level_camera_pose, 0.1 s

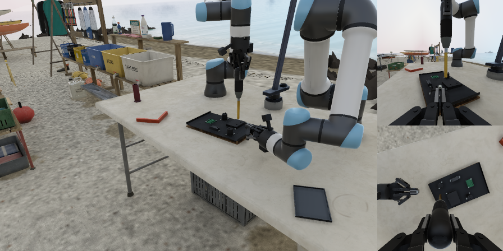R 195 293 1148, -1 100 0, -39 -1 92, 36. L 225 493 1028, -39 0 92, 92 0 39, 2. Camera 590, -2 41 91, 100 6 0
R549573537499600500461499592036 L556623507461500592592500539002

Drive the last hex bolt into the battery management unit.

R551568527499600500461500592021 L556623507461500592592500539003
